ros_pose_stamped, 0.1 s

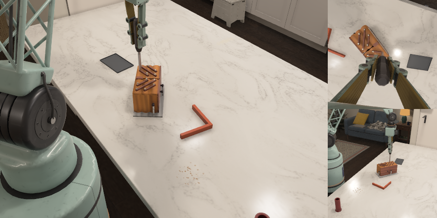R 626 -50 249, 3 -1 -100, 52 85 1, 28. Base. Camera -384 -426 822, 73 20 -65, 26 -97 0
pose: {position: {x: 0.6264, y: -0.0501, z: 0.2493}, orientation: {x: 0.272, y: 0.962, z: 0.001, w: 0.017}}
gripper: {position: 0.0282}
base: {forward: 0.0000, left: 0.0000, turn_left: 0.000}

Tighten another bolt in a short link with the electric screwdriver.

pose: {position: {x: 0.6254, y: -0.0504, z: 0.2503}, orientation: {x: 0.260, y: 0.966, z: 0.002, w: 0.017}}
gripper: {position: 0.0002}
base: {forward: -0.0001, left: -0.0001, turn_left: 0.000}
